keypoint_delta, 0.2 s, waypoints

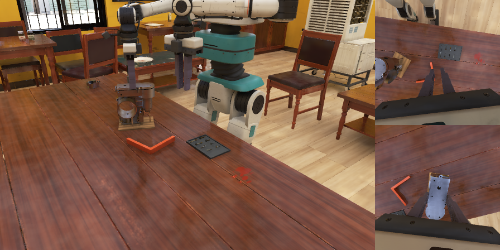R -222 369 1129, 0 100 0, -18 0 98, 58. L -12 321 961, 0 100 1, 78 0 -62, 21. Base. Camera 553, 0 44 90, 100 -1 0

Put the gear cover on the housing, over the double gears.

R500502499498500511502500491 L500500500 B500500500
